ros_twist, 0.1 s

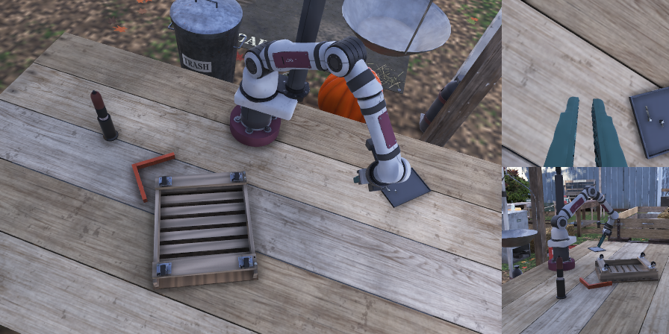R 125 371 71, -44 -11 -89, -44 89 10, 14. Camera 806 200 986, -54 -13 -83, -33 94 7

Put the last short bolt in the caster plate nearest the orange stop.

twist: {linear: {x: -0.082, y: 0.213, z: -0.031}, angular: {x: 0.19, y: -0.76, z: 0.72}}
gripper: {position: 0.011}
